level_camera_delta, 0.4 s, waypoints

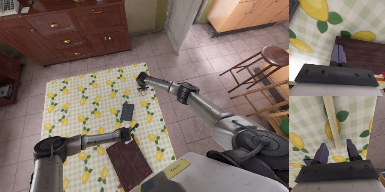R -15 820 388, 0 100 0, 99 0 17, 53. L -130 835 -1, -6 100 -4, 54 0 -84, 0. Base. Camera 873, 0 93 36, 100 0 0

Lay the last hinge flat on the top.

R500500500 L500503500500500500501
